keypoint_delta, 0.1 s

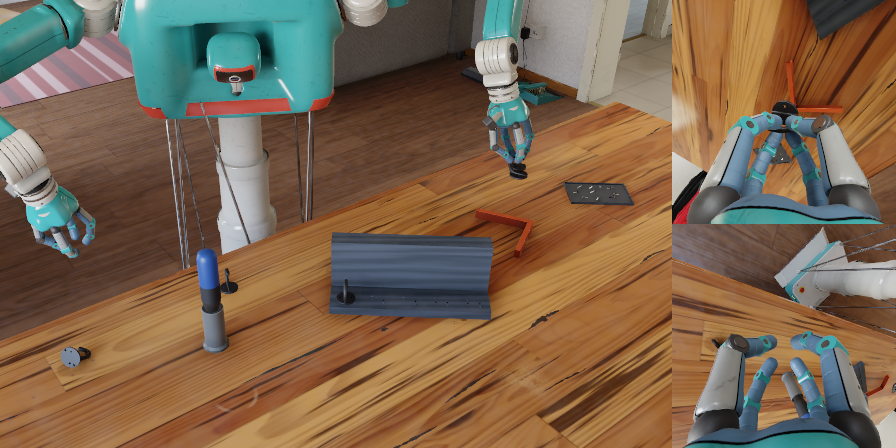R -468 763 1129, 18 95 27, 96 -23 19, 26, tips 0 -19 123, 19 0 123, 0 20 123, -20 0 123. L 373 735 1408, 26 95 -16, -95 22 -24, 9, tips 0 12 122, 12 0 123, 0 -11 123, -11 0 123. Base. Camera 1702, 0 54 84, 100 0 0

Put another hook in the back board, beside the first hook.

R504503498493502489494505491t500500500i500500500m500500500r500500500 L493500491507499504489504502t500497498i493500496m502507497r504500498 B500500500
